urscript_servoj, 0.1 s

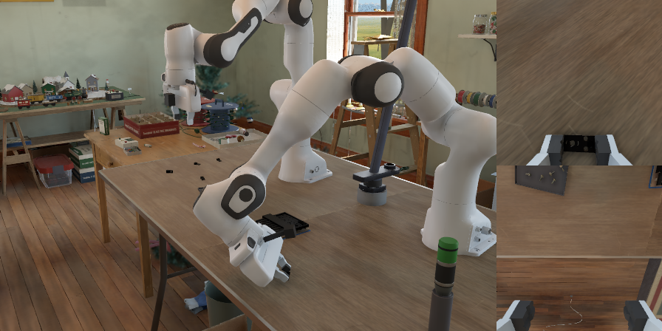R joints 6 -2 5 122 0 60 11, 585 -258 325, 0 0 -100, 0 100 0, 80. L joints 14 49 4 94 -20 84 -16, 566 266 23, -56 48 -67, 68 73 -5, 27. Camera 1202 1146 635, -50 -82 -30, -85 52 -2
servoj([0.1048, -0.0316, 0.0859, 2.1264, 0.0033, 1.0469, 0.1883]) # right
rq_move(0) # right
servoj([0.2422, 0.8557, 0.0648, 1.6320, -0.3447, 1.4637, -0.2858]) # left
rq_move(169) # left

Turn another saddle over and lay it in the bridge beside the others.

servoj([0.1568, 0.7866, 0.1233, 1.7196, -0.3241, 1.3487, -0.4776]) # left
rq_move(200) # left
